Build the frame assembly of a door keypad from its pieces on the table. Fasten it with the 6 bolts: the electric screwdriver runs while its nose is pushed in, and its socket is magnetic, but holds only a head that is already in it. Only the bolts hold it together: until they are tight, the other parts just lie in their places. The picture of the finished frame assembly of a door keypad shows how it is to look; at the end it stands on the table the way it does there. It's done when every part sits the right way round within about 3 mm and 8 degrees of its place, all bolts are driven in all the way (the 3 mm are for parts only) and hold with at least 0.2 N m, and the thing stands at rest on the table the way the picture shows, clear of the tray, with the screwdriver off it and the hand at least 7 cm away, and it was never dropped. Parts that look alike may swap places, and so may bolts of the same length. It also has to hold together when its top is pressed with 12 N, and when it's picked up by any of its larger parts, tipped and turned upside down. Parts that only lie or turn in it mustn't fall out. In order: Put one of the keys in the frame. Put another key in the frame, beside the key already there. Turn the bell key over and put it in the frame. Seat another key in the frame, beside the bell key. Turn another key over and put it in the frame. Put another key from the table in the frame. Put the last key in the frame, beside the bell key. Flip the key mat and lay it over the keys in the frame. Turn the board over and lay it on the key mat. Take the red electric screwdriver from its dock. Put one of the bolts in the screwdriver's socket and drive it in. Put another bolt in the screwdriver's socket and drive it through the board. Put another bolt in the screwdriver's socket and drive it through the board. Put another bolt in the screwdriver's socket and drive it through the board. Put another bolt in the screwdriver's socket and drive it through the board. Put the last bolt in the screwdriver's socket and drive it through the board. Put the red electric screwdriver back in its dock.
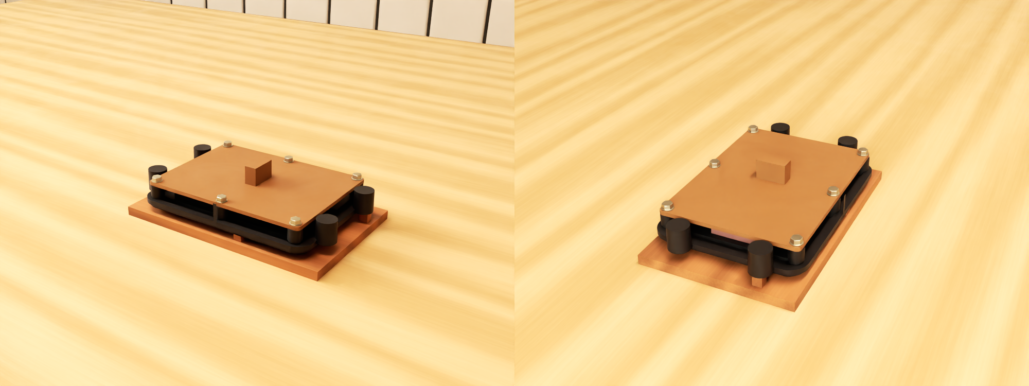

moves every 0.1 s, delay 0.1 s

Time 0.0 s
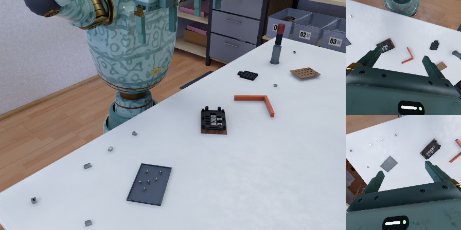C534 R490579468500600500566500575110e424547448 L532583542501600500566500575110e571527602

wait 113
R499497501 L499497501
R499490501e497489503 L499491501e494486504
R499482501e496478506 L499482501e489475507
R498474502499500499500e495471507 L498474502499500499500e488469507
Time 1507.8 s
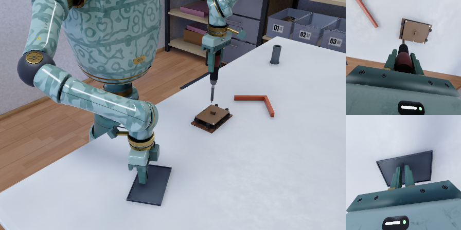C534 R480666416499600500516500599009e414589437 L537626514499600500434499425034e567553578

hold
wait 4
R500500500500501500500
hold
hold
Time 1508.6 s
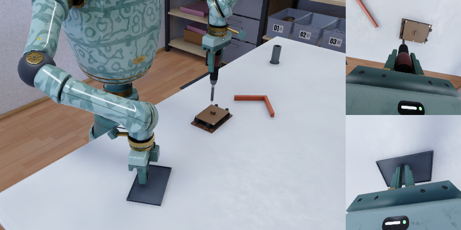C534 R480666416499600500517500599009e414590437 L537626514499600500434499425034e567553578

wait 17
R500500501500501500500
R500500501500502500500
R500501500500503500500
R500502500500504500500
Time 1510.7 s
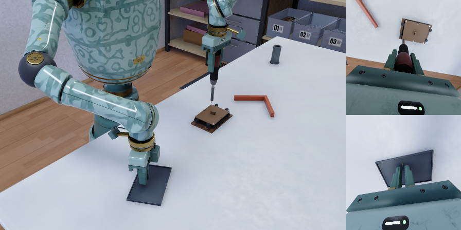C534 R480667416499600500519500598009e415590438 L537626514499600500434499425034e567553578

R500503500500504500500
R500503500500503500500
R500503500
R499504501
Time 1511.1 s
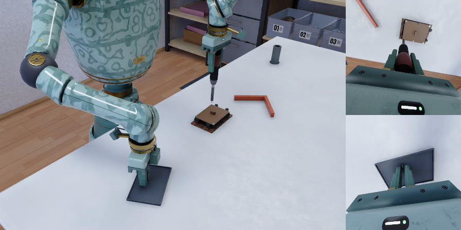C534 R480668416499600500524500597009e415591438 L537626514499600500434499425034e567553578

R499503501
R499502501
R500502500
hold
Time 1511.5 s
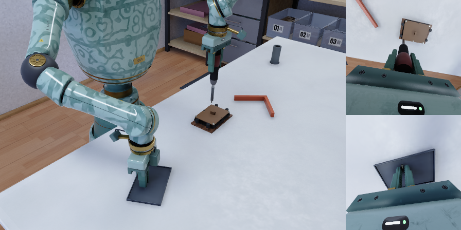C534 R480669416499600500524500597009e415591438 L537626514499600500434499425034e567553578

R500499500
hold
hold
hold
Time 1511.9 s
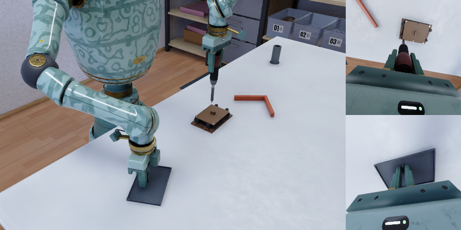C534 R480669416499600500524500597009e416591438 L537626514499600500434499425034e567553578

hold
hold
hold
hold
hold
R499500501
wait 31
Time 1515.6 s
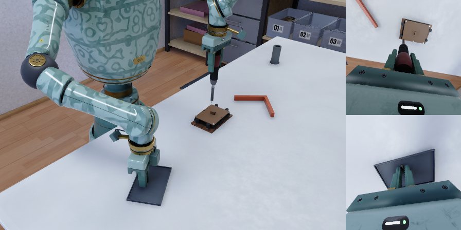C534 R480669416499600500524500597009e415591438 L537626514499600500434499425034e567553578

hold
R500499500500500500503
R500499500500500500503
R500499500500500499494
hold
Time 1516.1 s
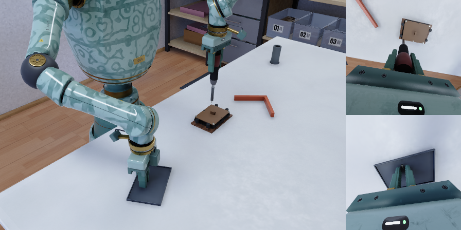C534 R480669416499600500524500597003e415591438 L537626514499600500434499425034e567553578

R499500501500500500495
hold
R500499500
R500495500
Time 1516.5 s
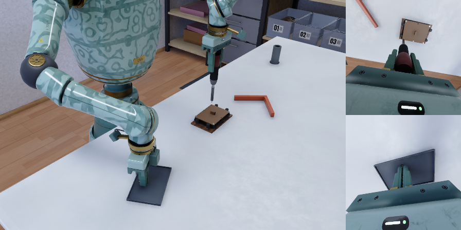C534 R480669416500600500524500597002e415591438 L537626514499600500434499425034e567553578

R500490500
R500483501500499500500
R501478503500497500500
R504477506501492499500
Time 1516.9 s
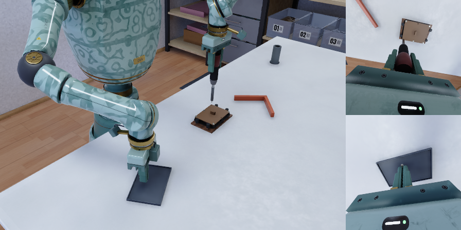C534 R480664416500600500522500597001e414590437 L537626514499600500434499425034e567553578

R506480510502486498500
R508486514503478497500
R510493519503472496500
R512497522503469494500
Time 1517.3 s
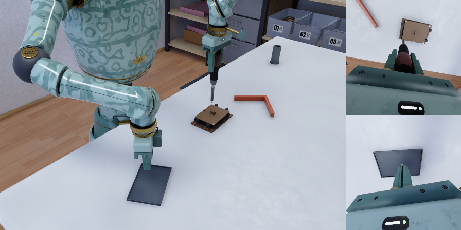C534 R483657421503600503497497600001e413586436 L537626514499600500434499425034e567553578

R512498523503467493500
R512498524503467493500
R513498524502467493500
R513498525501467492500
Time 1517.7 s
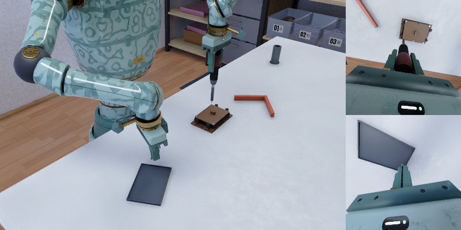C534 R488657430508599509456495590001e414586436 L537626514499600500434499425034e567553578

R512499524501467491500
R512499524501468491500
R513499523500468490500
R513498522499468489500
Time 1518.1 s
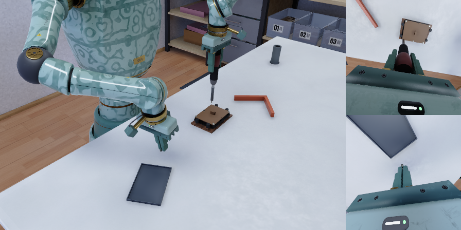C534 R494656441515597517415504553001e415586436 L537626514499600500434499425034e567553578

R512498523499468489500
R512498523498468489500
R511498523498468488500
R511498523498469487500
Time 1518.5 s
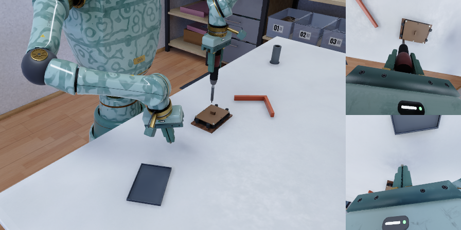C534 R499656449520595523402517514001e417587437 L537626514499600500434499425034e567553578

R512499522497469487500
R513498523496469486500
R513498523496470486500
R512498523496470486500
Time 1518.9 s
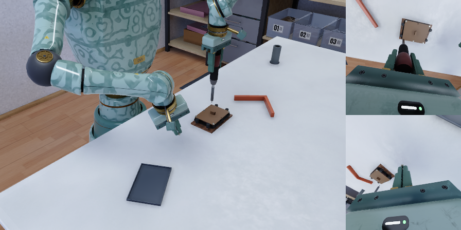C534 R505655459526592529412535468001e420589437 L537626514499600500434499425034e567553578

R512498523495471485500
R512498523494471484500
R512499524494471483500
R513498523494471483500
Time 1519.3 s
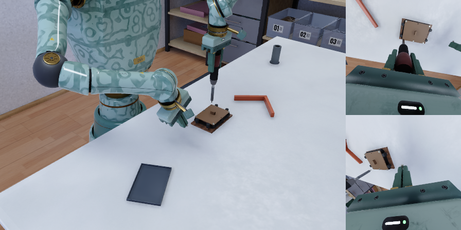C534 R510655469531588535444547432001e423590439 L537626514499600500434499425034e567553578

R513498523494471483500
R513498523493472482500
R513499523492473481500
R512498523492473481500
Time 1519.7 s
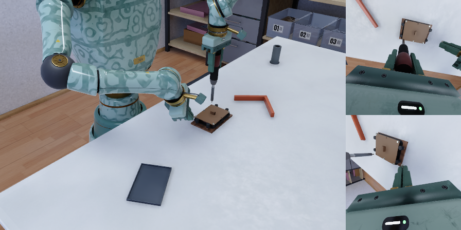C534 R517654480538582542497547412001e427593440 L537626514499600500434499425034e567553578

R512498523492474481500
R513498524491474480500e511502504
R513499524491474480500
R513499524491476480500
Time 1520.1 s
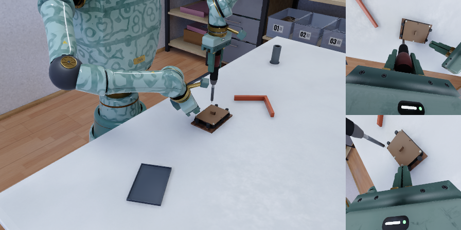C534 R522654490543577548543529415001e431594442 L537626514499600500434499425034e567553578

R512501524491478481500
R513504523492482484500
R515507522494487488500
R515510521497493493500
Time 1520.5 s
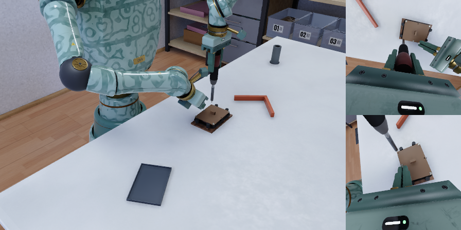C534 R528655500546571552571505430001e437597446 L537626514499600500434499425034e567553578

R514512519498497497500
R511512514499499499500
R508509510
R504506505
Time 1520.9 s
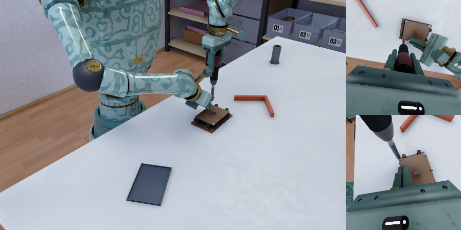C534 R534660507547571553575500434001e443601452 L537626514499600500434499425034e567553578

R501503502
hold
hold
hold
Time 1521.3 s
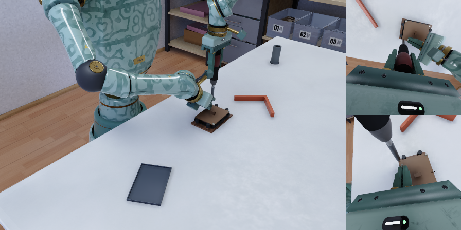C534 R534661508547571553575500433001e445602453 L537626514499600500434499425034e567553578

hold
hold
R500500500
hold
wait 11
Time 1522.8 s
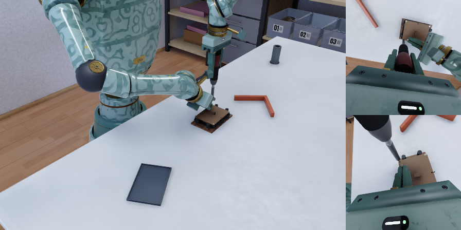C534 R534662508547571553575500433001e445602453 L537626514499600500434499425034e567553578

hold
hold
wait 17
R500501500
R499502500
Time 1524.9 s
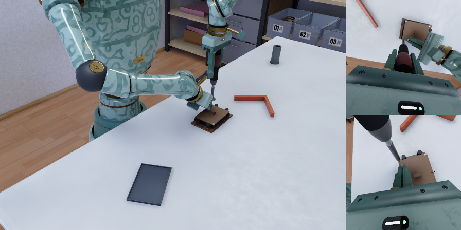C534 R534662508547571553575500433001e445602453 L537626514499600500434499425034e567553578

R499502501
hold
hold
hold
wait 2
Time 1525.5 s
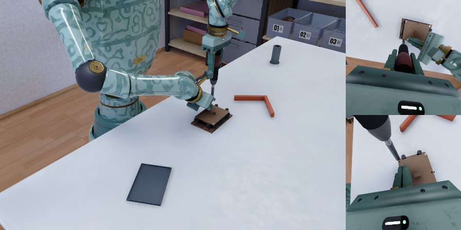C534 R535662508547570553575500433001e444602453 L537626514499600500434499425034e567553578

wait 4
R499501501
hold
hold
L499500500
L499502501
L499503501
L500503501
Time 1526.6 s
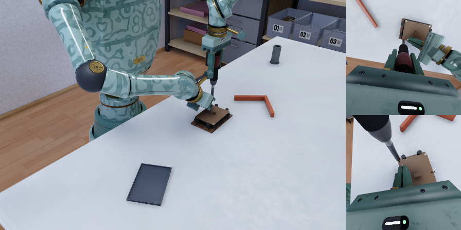C534 R535662508547571553575500433001e444602453 L537627514499600500434499425034e567553578

L500503501
L500503500
L500503500
L499503500
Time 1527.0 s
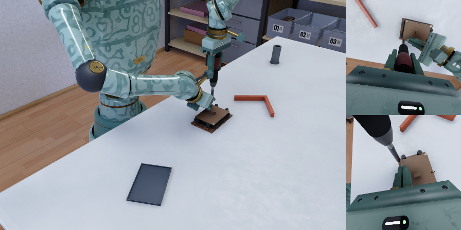C534 R534662508547571553575500433001e445602453 L537629514499600500434499425034e567554578

L499503500
L500499500
hold
L500499501
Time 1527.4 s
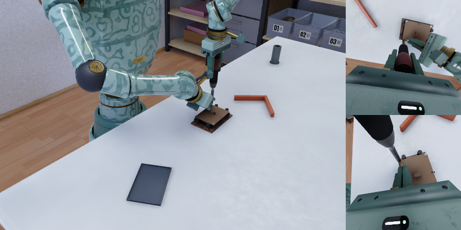C534 R534662508547571553575500433001e445602453 L537629514499600500434500425034e567555577

hold
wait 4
L500499500
L500500500
hold
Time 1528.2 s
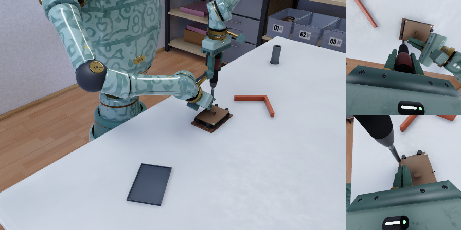C534 R534662508547571553575500433001e444602453 L537629514499600500434499425034e567555578

L500500501
L499500501
hold
L498499500
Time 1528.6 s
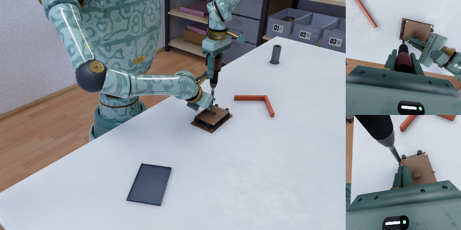C534 R534662508547571553575500433001e444602453 L537630514499600500434499425034e567555578

L498499500
L499500499
hold
L500500499
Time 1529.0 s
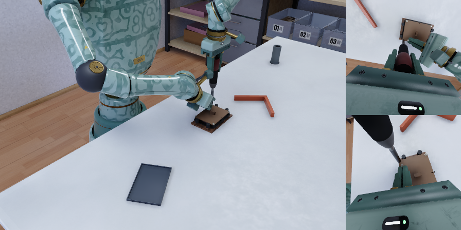C534 R534662508547571553575500433001e445602453 L537630514500600500434500425034e567555577

hold
L500500500
hold
L500500501
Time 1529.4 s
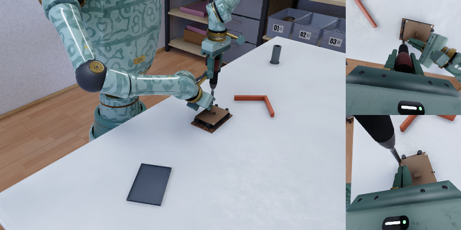C534 R534662508547571553575500433001e445602453 L537630514499600501434500425034e567555577

hold
hold
hold
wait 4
Le501513503
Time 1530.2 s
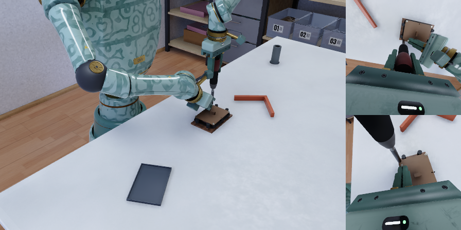C534 R534662508547571553575500433001e445602453 L537631514499600500434500425034e567555577

L499500500
L499501500
L499503500
L499504500
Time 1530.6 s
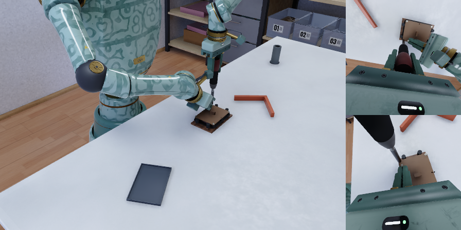C534 R534662508547571553575500433001e445602453 L537631514500600500434500425034e567559578

L500504500
L500504500
hold
hold
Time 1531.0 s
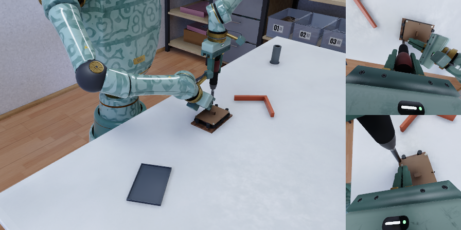C534 R534662508547571553575500433001e445602453 L537631514499600500434500425034e567559578

L499503500
L499504500
hold
hold
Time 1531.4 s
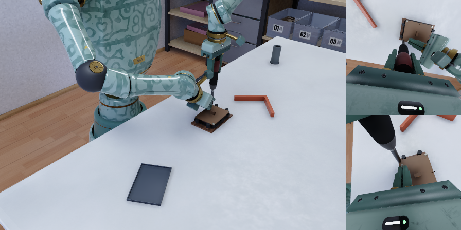C534 R534662508547571553575500433001e445602453 L537631514500600500434500425034e567559578

hold
hold
hold
hold
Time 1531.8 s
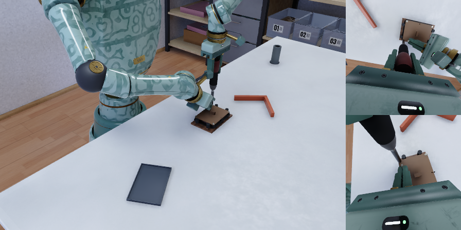C534 R534662508547571553575500433001e445602453 L537632514500600500434500425034e567559578

L500504500
hold
hold
hold
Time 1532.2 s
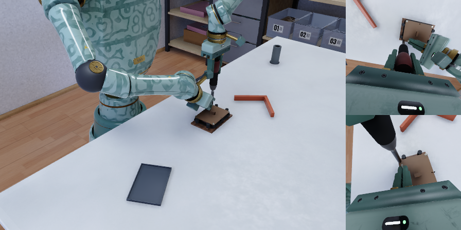C534 R534662508547571553575500433001e445602453 L537632514500600500434500425034e567559578

L499504500
hold
hold
hold
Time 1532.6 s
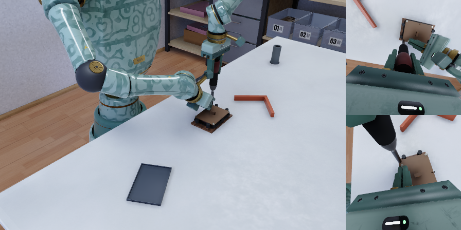C534 R534662508547571553575500433001e445602453 L537632514500600500434500425034e567559578

hold
hold
hold
L500504500
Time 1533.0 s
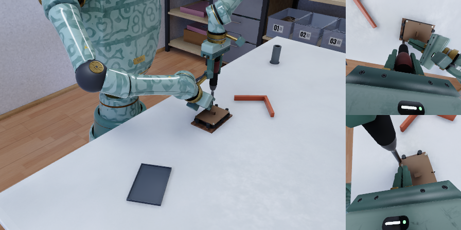C534 R534662508547571553575500433001e445602453 L537632514500600500434500425034e567559578

hold
hold
hold
L499503500
